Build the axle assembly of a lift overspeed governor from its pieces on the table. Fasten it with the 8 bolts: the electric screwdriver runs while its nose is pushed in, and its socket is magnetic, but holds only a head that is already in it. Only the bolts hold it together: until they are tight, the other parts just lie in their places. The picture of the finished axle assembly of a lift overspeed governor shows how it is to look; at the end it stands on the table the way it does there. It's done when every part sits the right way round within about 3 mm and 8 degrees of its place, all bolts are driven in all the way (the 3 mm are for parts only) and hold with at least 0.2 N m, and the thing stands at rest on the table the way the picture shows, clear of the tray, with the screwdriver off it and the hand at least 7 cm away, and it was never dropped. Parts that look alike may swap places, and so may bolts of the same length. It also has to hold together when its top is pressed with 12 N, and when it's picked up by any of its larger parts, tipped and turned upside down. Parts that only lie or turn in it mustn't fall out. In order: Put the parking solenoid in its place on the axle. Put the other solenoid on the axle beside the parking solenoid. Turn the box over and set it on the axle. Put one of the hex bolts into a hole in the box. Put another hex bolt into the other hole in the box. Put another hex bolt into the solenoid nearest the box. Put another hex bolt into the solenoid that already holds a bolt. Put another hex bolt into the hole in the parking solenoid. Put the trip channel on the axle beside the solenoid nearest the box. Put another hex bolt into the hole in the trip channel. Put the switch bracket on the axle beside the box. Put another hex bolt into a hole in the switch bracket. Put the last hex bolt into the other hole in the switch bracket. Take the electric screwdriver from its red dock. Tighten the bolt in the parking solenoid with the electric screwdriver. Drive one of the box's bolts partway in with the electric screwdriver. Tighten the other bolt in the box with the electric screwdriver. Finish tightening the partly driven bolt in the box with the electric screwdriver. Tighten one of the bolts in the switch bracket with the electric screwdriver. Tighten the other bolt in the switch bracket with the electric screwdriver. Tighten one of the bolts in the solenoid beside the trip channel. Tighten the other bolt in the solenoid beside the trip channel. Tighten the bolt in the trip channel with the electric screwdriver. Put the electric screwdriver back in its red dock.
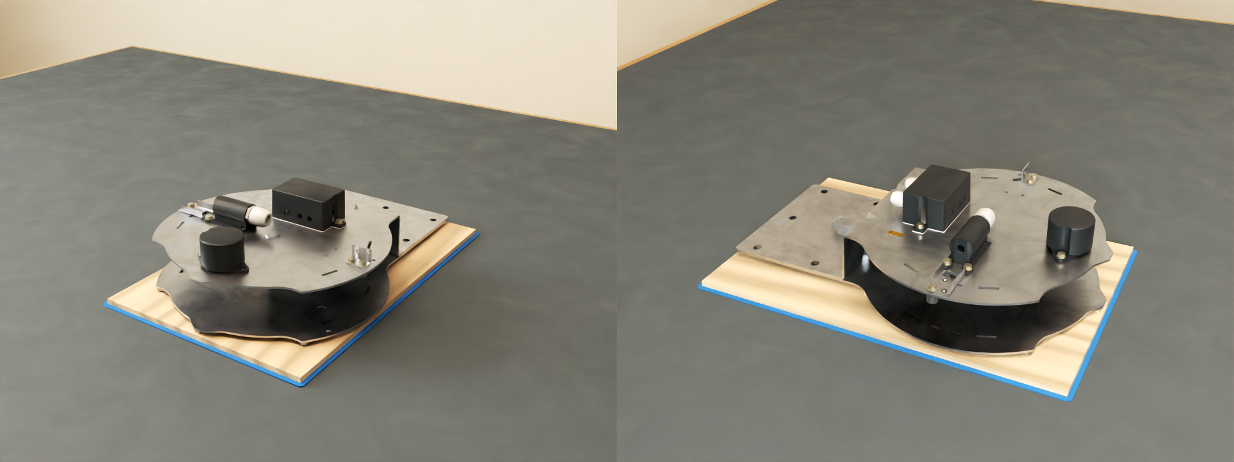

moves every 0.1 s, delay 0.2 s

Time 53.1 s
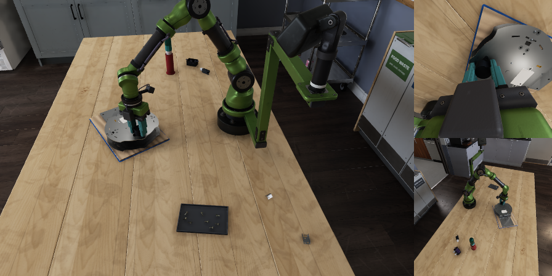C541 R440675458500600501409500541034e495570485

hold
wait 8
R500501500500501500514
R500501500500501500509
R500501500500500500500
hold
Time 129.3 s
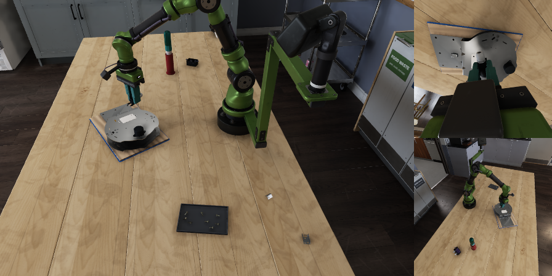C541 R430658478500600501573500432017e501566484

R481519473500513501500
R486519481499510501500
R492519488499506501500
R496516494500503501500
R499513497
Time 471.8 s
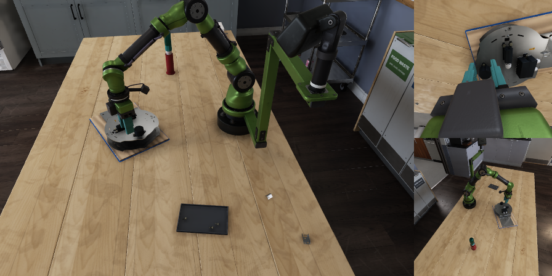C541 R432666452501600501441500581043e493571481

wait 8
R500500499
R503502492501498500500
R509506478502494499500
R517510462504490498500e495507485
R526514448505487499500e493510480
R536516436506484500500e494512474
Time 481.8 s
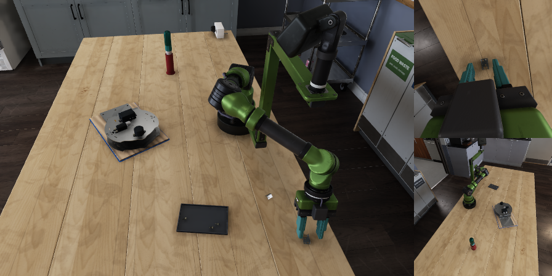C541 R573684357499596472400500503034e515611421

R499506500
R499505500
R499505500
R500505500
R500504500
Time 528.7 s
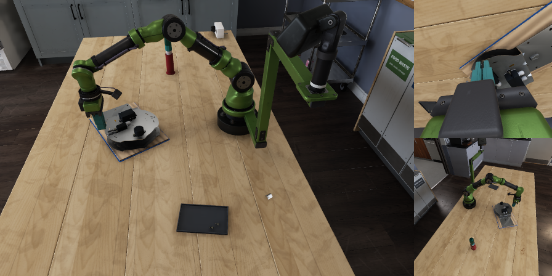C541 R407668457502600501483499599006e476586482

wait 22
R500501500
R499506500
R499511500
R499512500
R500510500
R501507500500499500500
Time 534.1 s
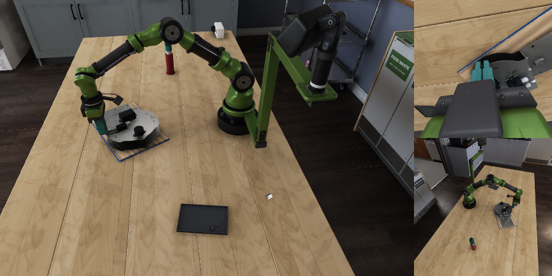C541 R407674458502600502482499598006e474588482

R500502499
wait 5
Re502500490
hold
hold
hold
hold
R500502500
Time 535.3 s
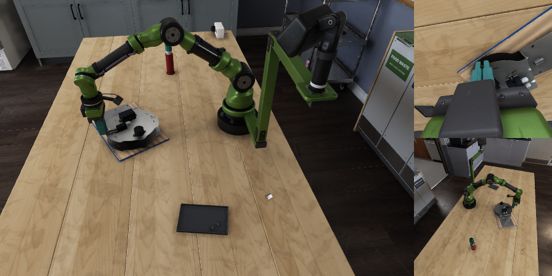C541 R407674458502600502482499598006e475588479

R500501500
hold
hold
R500501499
hold
hold
R499501498
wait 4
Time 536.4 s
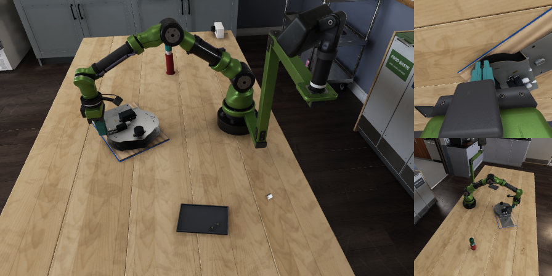C541 R407674457502600502482499598006e475588479

R500500500
hold
R500501500
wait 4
Re501500495
hold
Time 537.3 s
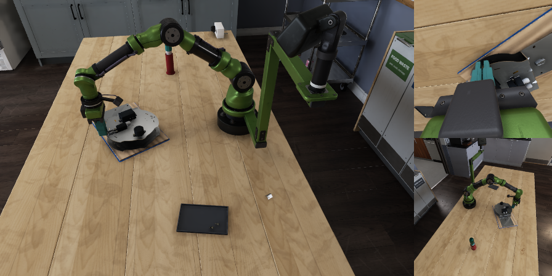C541 R407675457502600501482499598006e475588479

hold
hold
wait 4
R501502501
R501503501
R500503500
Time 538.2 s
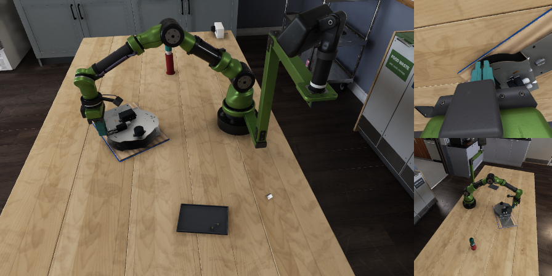C541 R407675457502600501482499598006e475588478

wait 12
R500500500
R500500500500500500514
R500500500500500500504
hold
hold
hold
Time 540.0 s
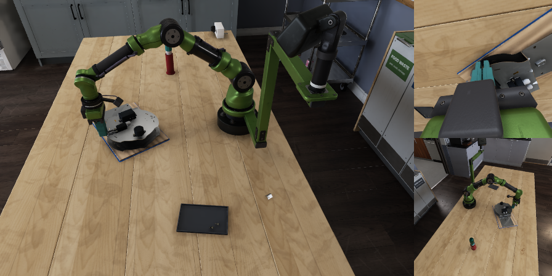C541 R407675457502600501482499598013e475589478

hold
hold
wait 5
Re501500496
hold
hold
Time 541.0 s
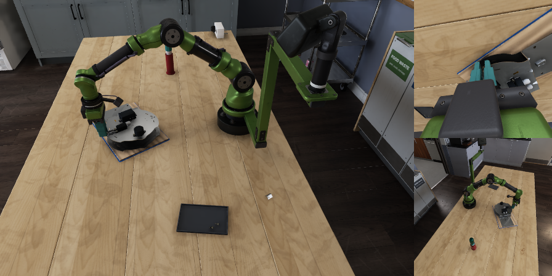C541 R407676457502600501482499598010e475589477

hold
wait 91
R500498500
R499493500
R498487499
R497484499
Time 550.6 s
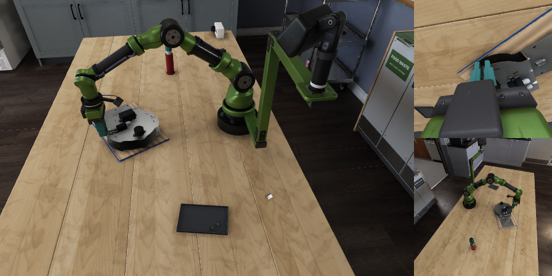C541 R407674457502600501482499598010e475588477

R497485499500500500531
R497488500
R498492500
hold
hold
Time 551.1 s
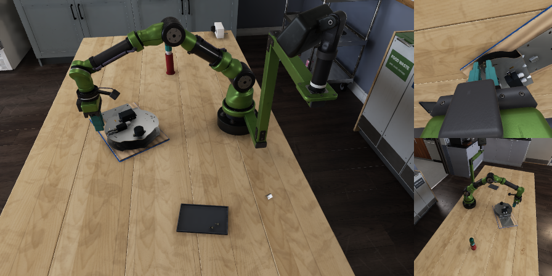C541 R405667457502600501482499598037e476587477

hold
hold
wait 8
R501500498500501499500
R503501494500502499500
R506502489500503500500
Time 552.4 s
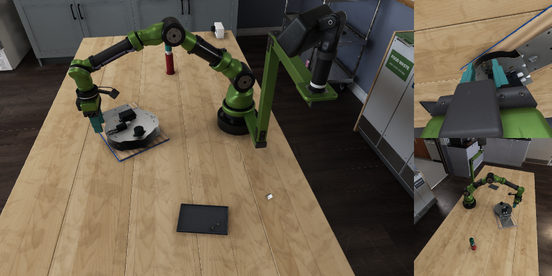C541 R406667457502600501483499599041e476587476

R509503483501504499500
R512504478501505499500e502500494
R515505474501506499500
R519504470501508498500e504498491
R523505466501509498500
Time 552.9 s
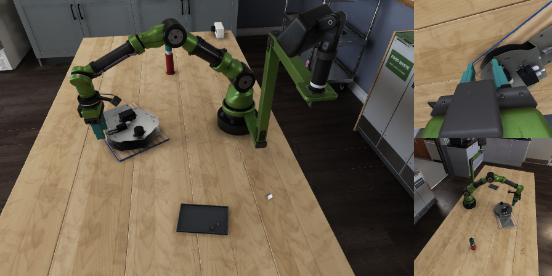C541 R411669447504600503491498600041e478587473

R527506464502509499500e506498488
R531506461502510499500
R535506459502511499500e508498486
R540506458503511499500e508498487
R544506458503512499500
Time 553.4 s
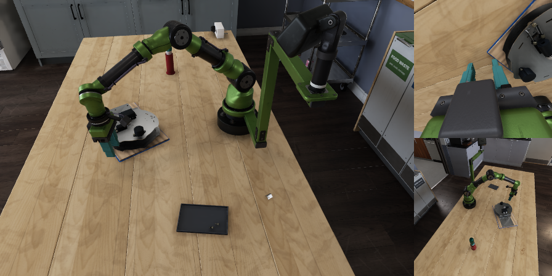C541 R430673424507600506512494599041e482586466

R548505459503512499500e512498484
R551504461504512500500e511498486
R555504463504513501500e513497486
R558504465503513502500e515497485
R560503468503512503500e516497486
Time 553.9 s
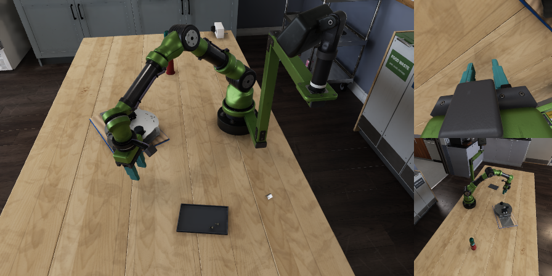C541 R455675404509599510532487594041e488584457

R562502472503512503500e516497486
R563502476503512503500e516497487
R563501481502512504500e517497488
R563501485501512504500e517496489
R562500489501512504500e517497490
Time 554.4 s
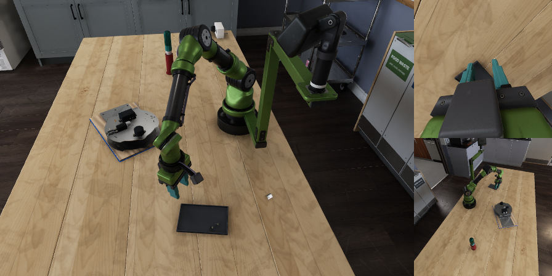C541 R493676389504599514555486582041e498583450

R560499493501511504500e516497491
R557499496500510504500e516497492
R554499499499509504500e516497493
R551499502499509504500e515497495
R547498504498508503500e514497495
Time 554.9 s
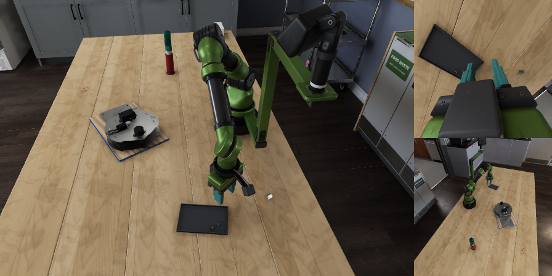C541 R525676387498599514571491570041e507581445

R543498506498508503500e512498496
R538498507498507502500
R534499507498506502500e510498497
R529499507498505502500
R524499507499504501500e507499498
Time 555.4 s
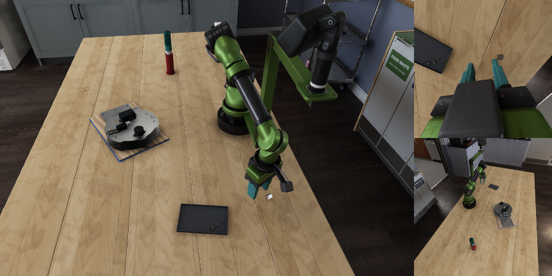C541 R546675390495599510580498560041e514580443

R519499505499503501500
R514499504499503501500
R509499503e501500500
R504500502
hold
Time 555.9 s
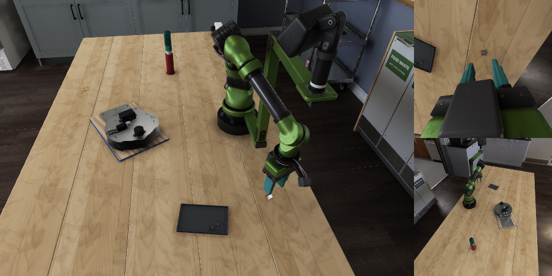C541 R555674393494599509583500556041e518579442

hold
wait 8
R500498500
R501493500
R502487500
R501482501
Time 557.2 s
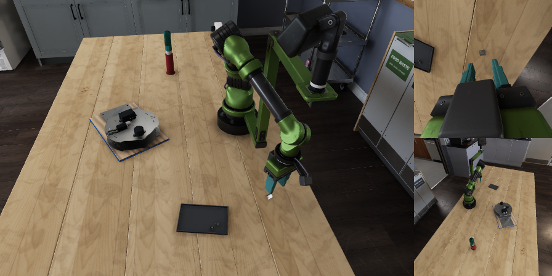C541 R555672393494599509583500556041e518579442

R500480501
R500484500
R500490500
hold
R500499500
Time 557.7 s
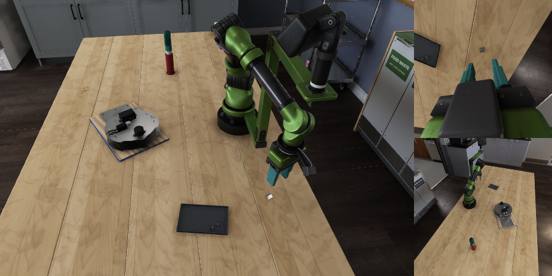C541 R555664393494599509583500556041e519575446

hold
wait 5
R500502501501500500500e497503497
R500506504502498501500e494507494
R499510506504496502500e492510490
R499513508505495503500e490515486
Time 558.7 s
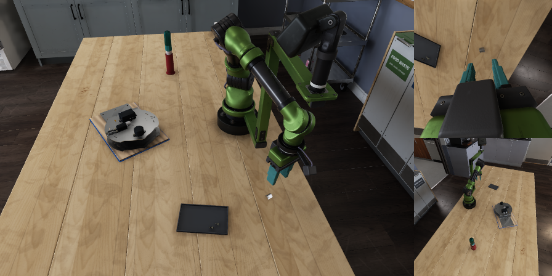C541 R555666394492599511581500558041e517576445

R500515509505494504500e488520483
R500517509506493504500e485524481
R499517508505493503500e483529481
R500516506504493503500e481533481
R501515504502494502500e481537482
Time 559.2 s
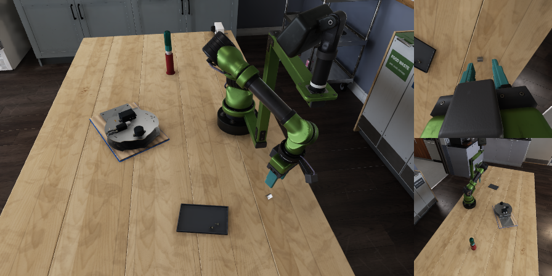C541 R555675399484597519574499568041e510588436

R501514501500496501500e481540484
R502511498499498500500e481542486
R502509496497500499500e482543489
R502507494496502498500e484543493
R501506492495505497500e486542495
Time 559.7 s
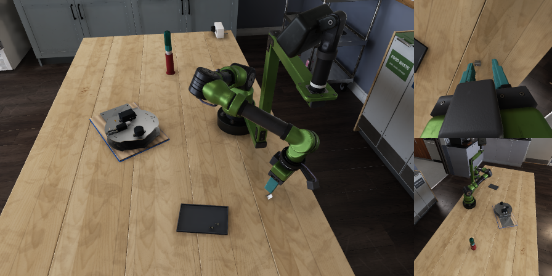C541 R556681398483597517570500571041e500610428

R500504491495507497500e488540498
R498503492496508497500e490536500
R498503493496508497500e492531501
R498502494496507497500e494526502
R498501496498506498500e496519502
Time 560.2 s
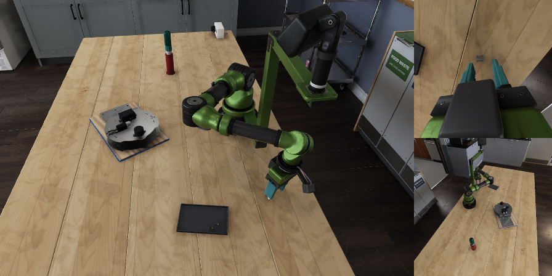C541 R555683394491599510580501560041e493631427

R499501497499504498500
R499500498499502499500
hold
R500500500
hold
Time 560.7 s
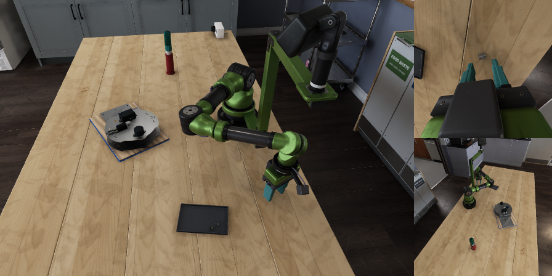C541 R555683393494599508583500556041e492637428

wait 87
R500502500
R500504501500501500488
R500505501
R500505500
R499505500
R499506500500501500500
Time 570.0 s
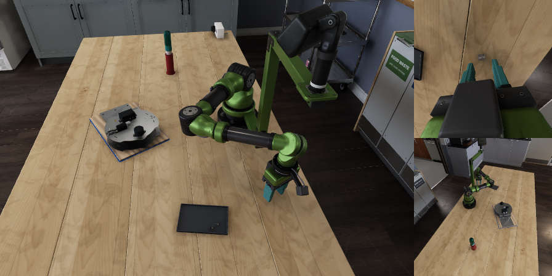C541 R555685393494599508583500555041e492638428

R500506500
R500505500
R500505500
R500505500
R500504500
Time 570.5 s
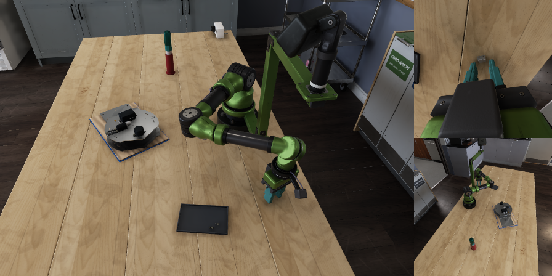C541 R555688393494599509584500555029e492640428

R500503500
R500502500
R500502500
R500503499
R500500500
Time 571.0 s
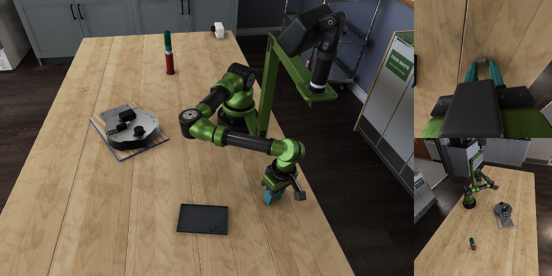C541 R555689393494599509584500555029e492641428

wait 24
R500499500500500500471
hold
hold
hold
hold
hold
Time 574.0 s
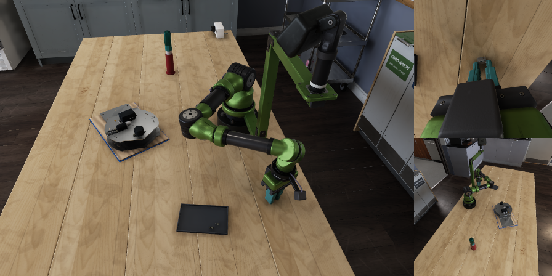C541 R555689393494599509584500555016e492640428

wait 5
Re498468501
hold
hold
R500501501
hold
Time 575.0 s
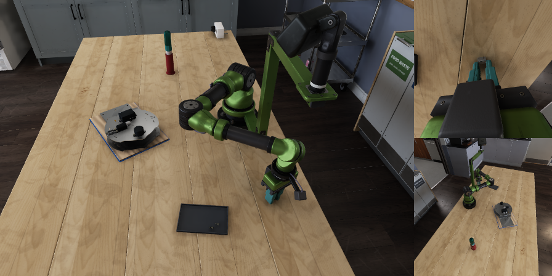C541 R555689393494599509584500555016e491632428

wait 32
R500500500
R500495500
R500488500
R500479501
R500473501
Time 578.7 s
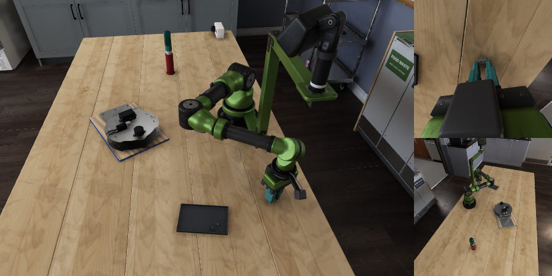C541 R554686393494599509584500555016e491631428

R501472501
R501475500
R501481499e502491500
R500487500
R500494500
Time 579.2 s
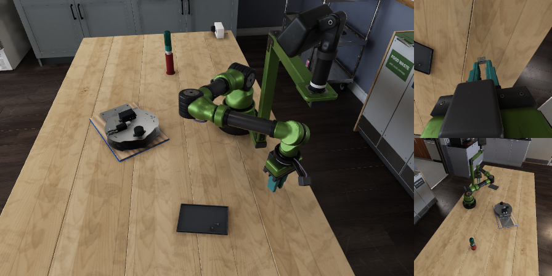C541 R555673393494599508584500555016e492622429

hold
hold
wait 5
R499500500
R497502501499499499500
R495504502498497499500
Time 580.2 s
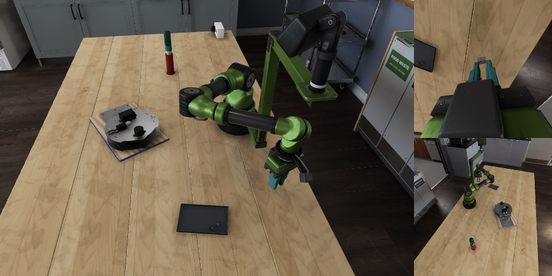C541 R554672393494599508584500555016e492621429

R493505503498496499500e490499508
R490506505498495498500
R488508506497494497500e483499514
R486509506496493497500e480498518
R485508507495493496500e479497521
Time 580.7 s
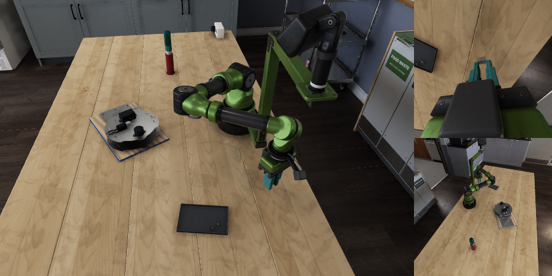C541 R549675396498600503578500562016e485622434

R484508508494492495500e477495525
R483508508494491495500e478492528
R483507508494490494500e479489531
R484506508494490493500e480487534
R483505508494489492500e482486536
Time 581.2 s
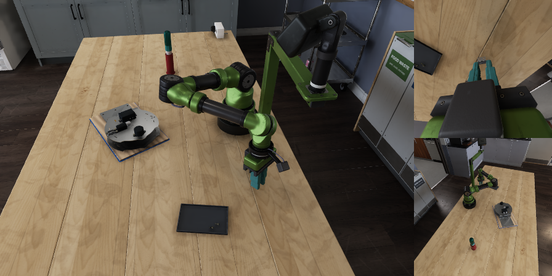C541 R541679400507599493568501574016e473618448

R482504507494488491500e484485539
R482502506493488490500e488483540
R482501505493488489500e492481539
R482500503494488488500e496481534
R483499502494489488500e499483527
